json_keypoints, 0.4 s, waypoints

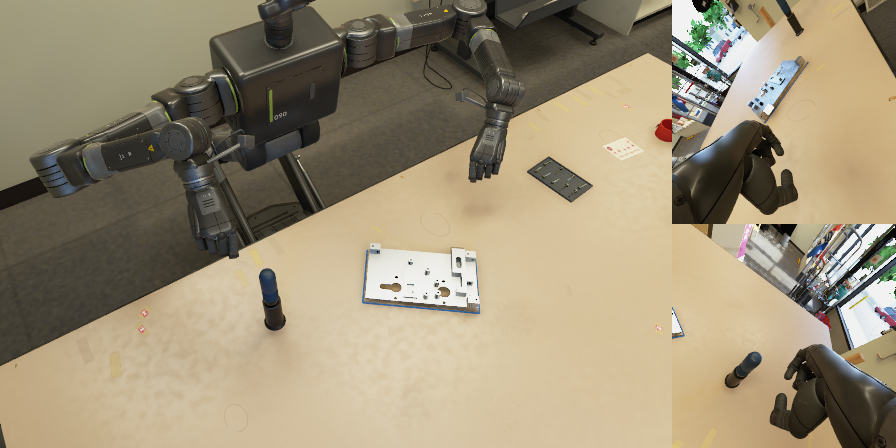R 436 -338 239, 0 0 -100, 99 -17 0, 12, tips 18 28 106, 18 66 107, 6 44 74, -10 40 66, -22 39 59. L 447 339 72, 8 4 -100, -51 86 -1, 12, tips 17 -28 106, 18 -66 108, 6 -44 74, -10 -40 66, -21 -39 59. Base. Camera 1074 -503 1057, -54 35 -77, 54 84 0
{"right": {"points": [435.7, -337.5, 359.1, 420.6, -335.0, 239.0, 451.8, -340.3, 239.2], "thumb": [17.8, 28.0, 106.0], "index": [17.6, 65.8, 107.4], "middle": [6.3, 43.7, 73.8], "ring": [-9.9, 40.0, 65.8], "little": [-21.6, 39.1, 59.0]}, "left": {"points": [437.4, 334.5, 191.2, 439.2, 352.7, 71.6, 455.2, 325.4, 71.8], "thumb": [17.4, -28.1, 106.5], "index": [17.5, -65.8, 108.2], "middle": [6.1, -43.7, 73.9], "ring": [-9.5, -40.1, 65.9], "little": [-21.5, -39.1, 59.3]}, "base": [0.0, 0.0, 0.000]}

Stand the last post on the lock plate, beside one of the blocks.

{"right": {"points": [435.6, -337.1, 359.2, 420.5, -334.9, 239.2, 451.7, -340.2, 239.3], "thumb": [17.6, 27.6, 106.5], "index": [17.4, 65.8, 107.2], "middle": [6.3, 43.8, 73.9], "ring": [-9.9, 39.9, 65.8], "little": [-21.5, 39.2, 59.1]}, "left": {"points": [418.2, 414.7, 170.0, 400.7, 422.8, 50.5, 416.6, 395.6, 50.4], "thumb": [17.4, -28.0, 106.3], "index": [17.5, -65.7, 108.2], "middle": [6.0, -43.8, 74.1], "little": [-21.4, -39.1, 59.3]}, "base": [-0.1, 0.2, 0.000]}
